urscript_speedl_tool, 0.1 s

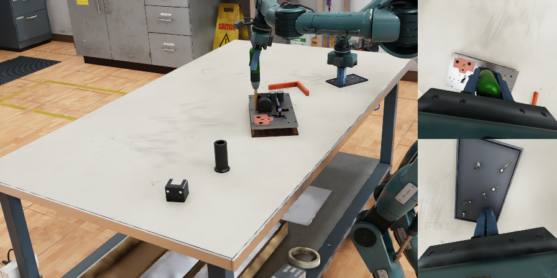R 497 761 2120, 0 100 0, 79 0 -62, 2. L 115 567 1808, -25 97 -1, -3 0 100, 34. Base. Camera 776, -3 42 91, 100 7 0

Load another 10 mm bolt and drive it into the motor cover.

speedl(in_tool([0.000, 0.000, 0.000, 0.00, 0.00, 0.00]), a=5) # right
rq_move(255) # right
speedl(in_tool([-0.008, 0.005, -0.012, 0.00, 0.00, 0.00]), a=5) # left
rq_move(255) # left
set_base([0.000, 0.000, 0.00])
